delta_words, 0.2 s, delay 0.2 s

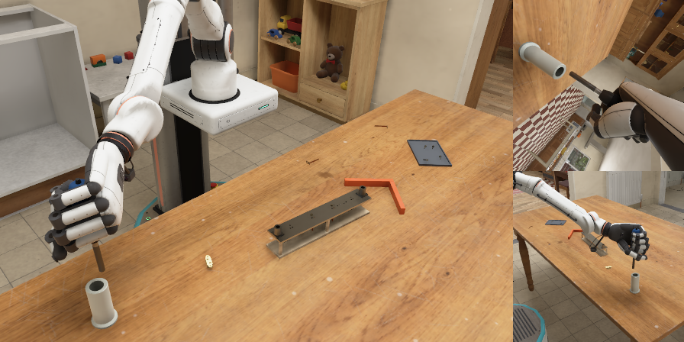R -342 490 538, -78 20 -59, 62 16 -77, 0, tips 49 91 145, 29 59 91, 8 55 92, -13 51 85, -32 49 81. Base. Camera 717, 1 55 84, 100 -1 0

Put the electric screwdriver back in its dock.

R left 11 down 11 near 6 cw 1t500501500i501508493m500509493r500509493l499509490 B500500500
